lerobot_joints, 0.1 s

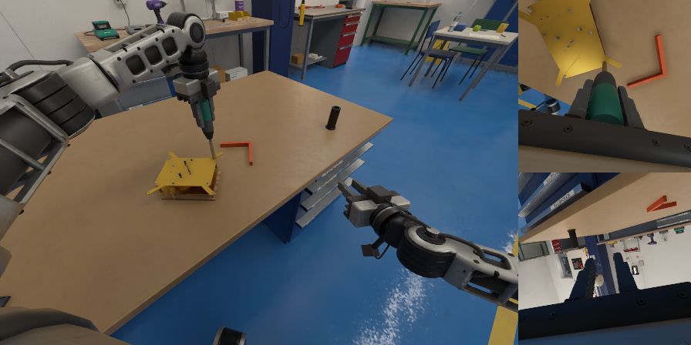R joints 53 56 -88 122 -20 -45 -90, 489 -126 138, 87 38 -32, -39 92 0, 28. L joints 86 36 -73 60 80 -101 95, 571 287 223, 0 0 -100, 95 -31 0, 34. Torso joints 395. Base. Head 14 45. Camera 119 19 510, 69 17 -71, 24 -97 0
{"right_j1.pos": 53.0, "right_j2.pos": 56.4, "right_j3.pos": -88.3, "right_j4.pos": 122.4, "right_j5.pos": -20.4, "right_j6.pos": -44.7, "right_j7.pos": -89.7, "right_grip.pos": 25, "left_j1.pos": 86.3, "left_j2.pos": 35.5, "left_j3.pos": -72.7, "left_j4.pos": 59.9, "left_j5.pos": 79.8, "left_j6.pos": -101.5, "left_j7.pos": 94.9, "left_grip.pos": 31, "t1.pos": 394.6, "forward.pos": 0.0, "left.pos": 0.0, "turn_left.pos": 0.0, "pan.pos": 13.7, "tilt.pos": 45.0}

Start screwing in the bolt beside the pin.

{"right_j1.pos": 53.0, "right_j2.pos": 56.4, "right_j3.pos": -88.3, "right_j4.pos": 122.4, "right_j5.pos": -20.4, "right_j6.pos": -44.7, "right_j7.pos": -89.7, "right_grip.pos": 25, "left_j1.pos": 86.5, "left_j2.pos": 35.3, "left_j3.pos": -72.6, "left_j4.pos": 59.4, "left_j5.pos": 79.8, "left_j6.pos": -101.7, "left_j7.pos": 94.6, "left_grip.pos": 0, "t1.pos": 394.5, "forward.pos": 0.1, "left.pos": 0.0, "turn_left.pos": 0.0, "pan.pos": 13.7, "tilt.pos": 45.0}
